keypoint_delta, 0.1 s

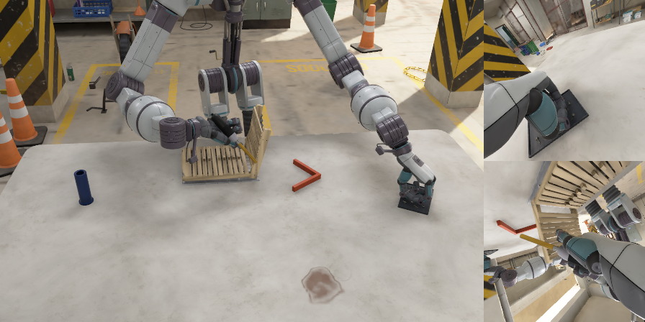R 18 730 1363, 95 -29 7, 10 54 83, 0, tips 85 117 98, 31 59 101, 7 49 87. L 572 960 1237, -2 99 -12, -82 5 58, 0, tips 24 -49 133, 28 -65 135, 9 -54 84. Base. Camera 966, 0 54 84, 100 0 0

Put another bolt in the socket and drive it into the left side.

R500499500500501500500501500t499500501i500499496m501502495 L501490500t501497499i500502499m500500500 B500500500
